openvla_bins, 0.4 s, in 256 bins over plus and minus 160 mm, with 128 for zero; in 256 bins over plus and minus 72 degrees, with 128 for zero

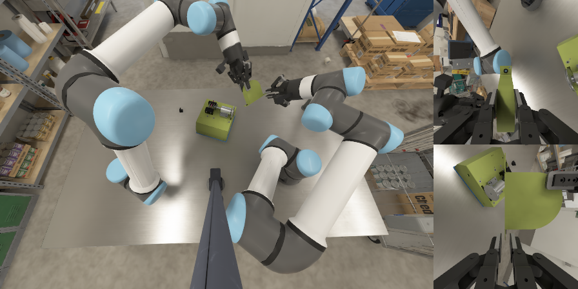R 239 -226 638, -50 -18 85, -40 -82 -41, 13. L 117 -252 616, 42 82 40, -49 -17 85, 25. Camera 840, 0 -39 -92

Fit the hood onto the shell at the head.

138 131 112 128 128 128 39 120 124 133 135 117 125 0
